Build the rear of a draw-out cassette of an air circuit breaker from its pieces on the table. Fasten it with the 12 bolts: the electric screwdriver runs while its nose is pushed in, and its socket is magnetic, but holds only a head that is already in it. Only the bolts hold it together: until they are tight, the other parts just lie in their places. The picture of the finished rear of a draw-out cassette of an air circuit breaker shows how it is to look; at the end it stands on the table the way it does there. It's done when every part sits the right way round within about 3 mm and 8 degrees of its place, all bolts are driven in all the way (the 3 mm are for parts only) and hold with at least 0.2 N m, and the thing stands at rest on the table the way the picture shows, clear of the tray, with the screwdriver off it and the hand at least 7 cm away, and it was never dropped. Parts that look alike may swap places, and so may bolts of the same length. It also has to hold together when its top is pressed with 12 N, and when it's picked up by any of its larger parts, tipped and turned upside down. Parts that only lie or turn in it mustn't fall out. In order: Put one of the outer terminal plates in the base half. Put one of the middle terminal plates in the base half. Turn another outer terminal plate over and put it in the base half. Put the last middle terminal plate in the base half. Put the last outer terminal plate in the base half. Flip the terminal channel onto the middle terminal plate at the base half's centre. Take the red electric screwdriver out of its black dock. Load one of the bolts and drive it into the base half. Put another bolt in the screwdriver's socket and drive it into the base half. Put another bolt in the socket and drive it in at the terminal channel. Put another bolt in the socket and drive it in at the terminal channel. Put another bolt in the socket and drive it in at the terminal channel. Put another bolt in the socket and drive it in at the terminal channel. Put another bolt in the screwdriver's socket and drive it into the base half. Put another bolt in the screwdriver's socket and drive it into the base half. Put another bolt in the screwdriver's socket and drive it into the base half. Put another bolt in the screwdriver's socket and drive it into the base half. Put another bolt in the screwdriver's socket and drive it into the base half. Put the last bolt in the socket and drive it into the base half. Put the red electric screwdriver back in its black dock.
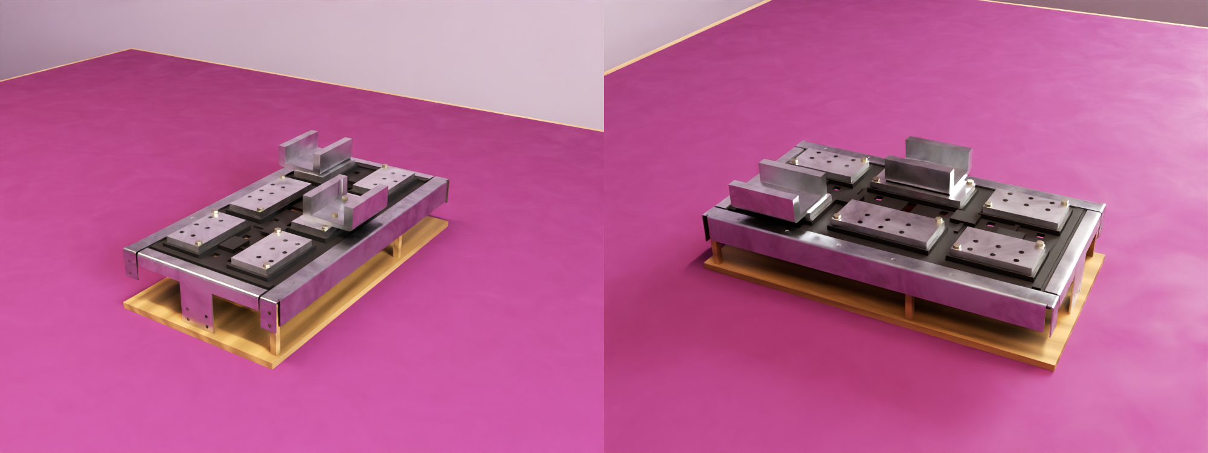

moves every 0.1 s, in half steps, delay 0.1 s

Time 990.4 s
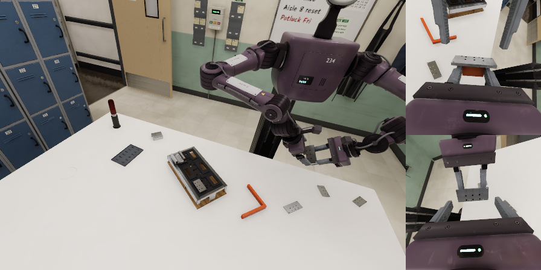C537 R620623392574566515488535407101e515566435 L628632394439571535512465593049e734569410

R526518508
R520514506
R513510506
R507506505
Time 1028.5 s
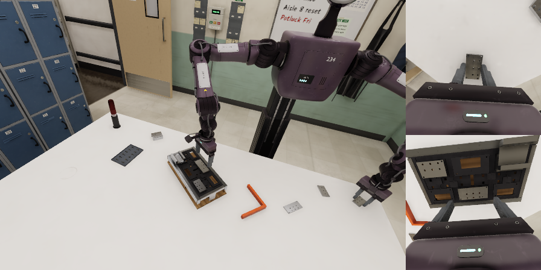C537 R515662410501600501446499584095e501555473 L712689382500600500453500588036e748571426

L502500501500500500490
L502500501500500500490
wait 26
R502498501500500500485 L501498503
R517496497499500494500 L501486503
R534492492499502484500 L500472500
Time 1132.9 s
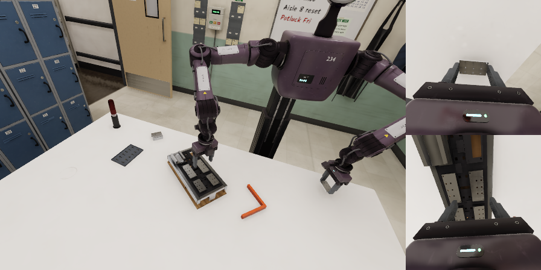C537 R517662404500600500585500552076e502558468 L667676391501600500497500600065e729567407

R593502523 L421472449500468500500
R595502524500502500500 L420472450500466500500
R597500525500504500500 L420470450499466502500
R597500525500504500500e509522465 L425472451499468502500
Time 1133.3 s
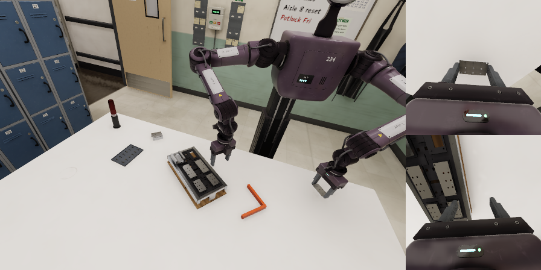C537 R535662408500600499586501550076e503561467 L651670381501600500475500597065e714568399

R597502525500504500500 L430474454499470502500
R592500522501504498500 L439476461499474502500
R587500525503504499500 L451482469498480499500
R576500520 L466488479498486499500
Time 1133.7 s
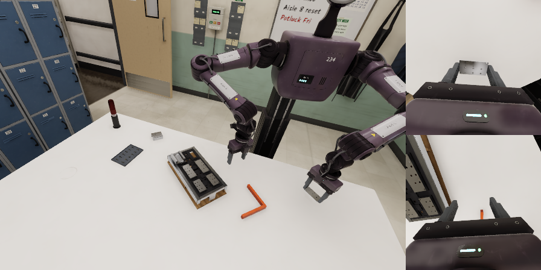C537 R558663413500600500588500547076e505567459 L633664369500600500451500587065e699569395

R562500516500502500500 L479490488499490502500
R543500512 L492492494
R528500509 L500496500
R517500507 L501498503500500500500
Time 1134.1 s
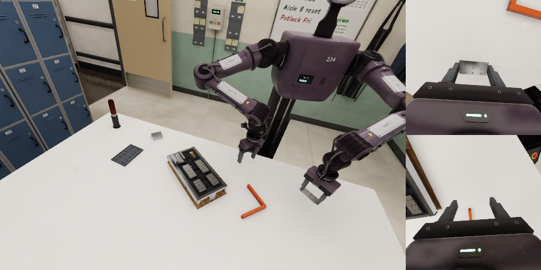C537 R570663416500600500589500546076e509573452 L629663367500600500446500584065e693568394

hold
hold
hold
hold
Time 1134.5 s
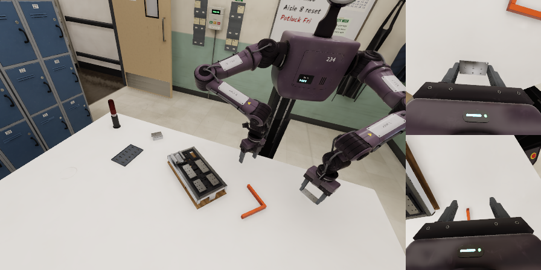C537 R571663416500600500589500546076e510574451 L629663367500600500446500584065e692568394

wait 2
R502498501
hold
B499496500
B496491500
B493484500
B491478500
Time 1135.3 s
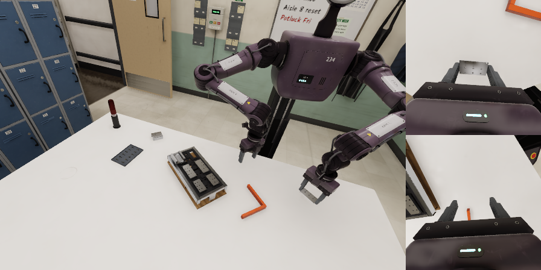C537 R570663417500600500589500546076e508574452 L628663367500600500446500584065e691568395

B490472500
B487467500
B485462500
B483458500
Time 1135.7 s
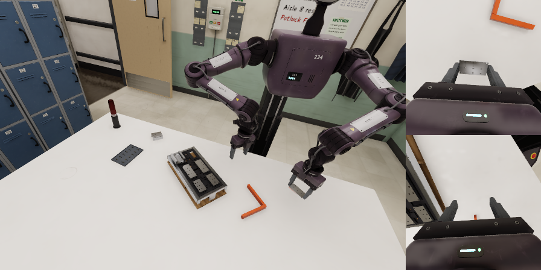C537 R558663423500600500589500546076e496574457 L616663373500600500446500584065e679568401

B482454500
L501498503 B480450500
B479446500
B478444500
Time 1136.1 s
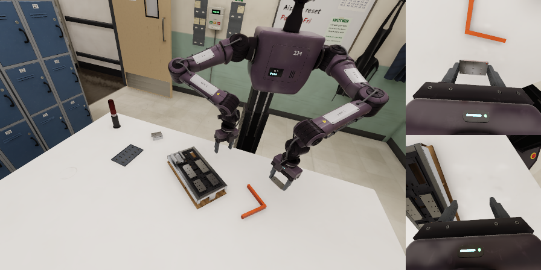C537 R541663431500600500589500546076e476574467 L599663381500600500446500584065e659568411

B477442500
B477440500
B476439500
B476439500
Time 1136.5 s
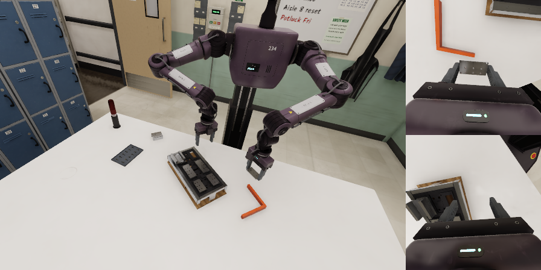C537 R513663444500600500589500546076e451574479 L571663395500600500446500584065e634568423

B476440500
B477441500
B478443500
B479445500
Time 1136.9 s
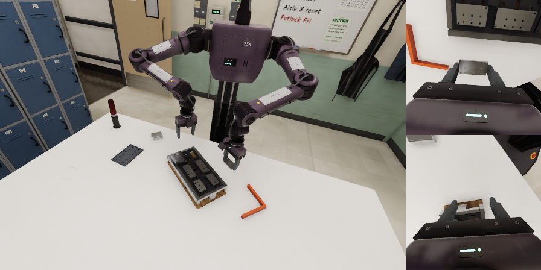C537 R486663457500600500589500546076e425574492 L544663408500600500446500584065e608568435

B479448501
B480451501
B482455500
B484459500
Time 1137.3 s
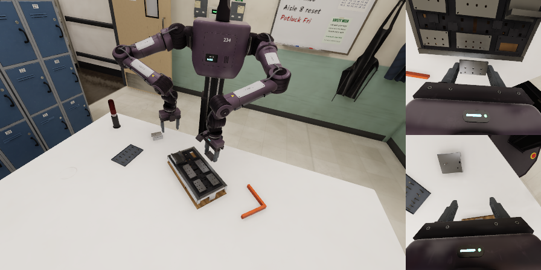C537 R464663468500600500589500546076e402574503 L522663419500600500446500584065e585568447

B486464500
B488470500
B491475500
B493481500
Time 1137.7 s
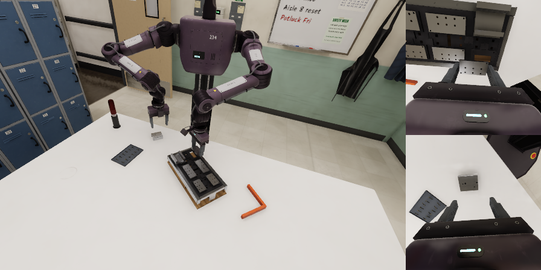C537 R449663475500600500589500546076e387574510 L507663426500600500446500584065e569568454

B495487500
B497493500
hold
hold
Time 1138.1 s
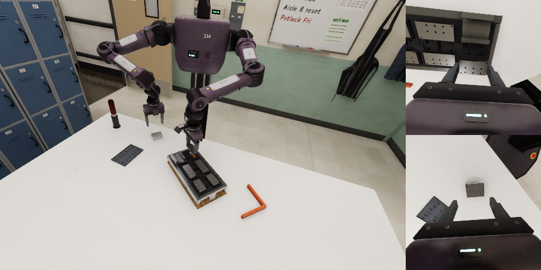C537 R441663479500600500589500546076e380574513 L499663429500600500446500584065e563568457

hold
hold
hold
hold
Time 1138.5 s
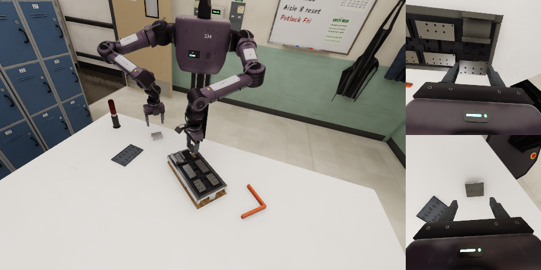C537 R442663478500600500589500546076e380574513 L500663429500600500446500584065e563568457

hold
hold
hold
hold
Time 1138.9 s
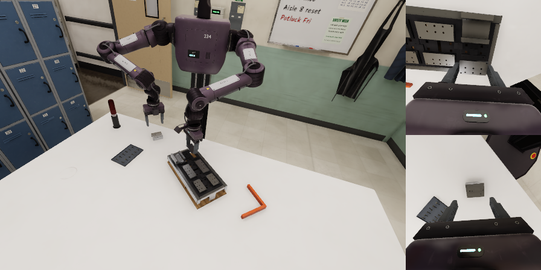C537 R442663479500600500589500546076e380574513 L500663429500600500446500584065e563568457

hold
hold
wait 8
R501506503 L501504503
R499518504 L498516503
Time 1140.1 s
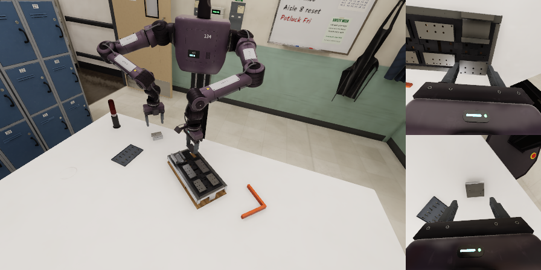C537 R442663479500600500589500546076e380574513 L500663429500600500446500584065e563568457

R499530504 L498524503
R499540504 L498526503
R497542505500502500500 L498522503
R497538505 L501516503
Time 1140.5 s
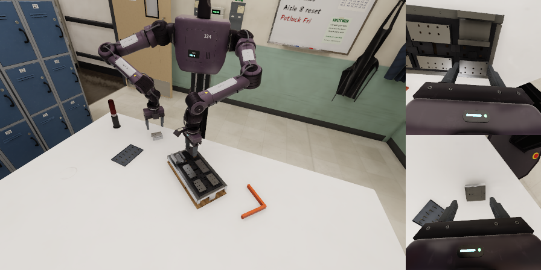C537 R441671479500600500589500546076e381576514 L498669430500600500446500584065e561571458

R501528503 L501508503
R502518504
R501510503
hold
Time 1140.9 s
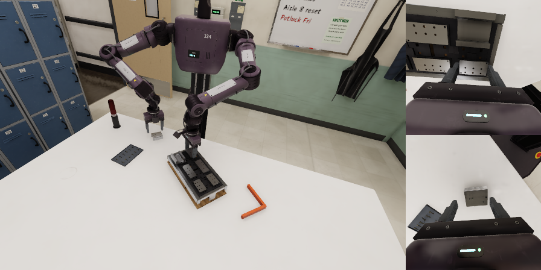C537 R440677480500600500589500545076e382578515 L498671430500600500446500584065e560572458

hold
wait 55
L508504503
L515510503
L515512503
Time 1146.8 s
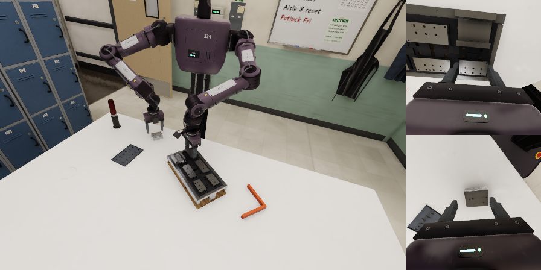C537 R440677480500600500589500545076e382579515 L499671430500600500446500584065e560572458

L509508501
hold
L502502504
L502502504
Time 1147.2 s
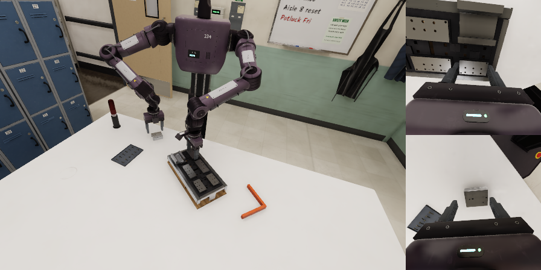C537 R440677480500600500589500545076e382579515 L500673430500600500446500584065e561573459

L502502501
hold
L502500501500500500500
hold
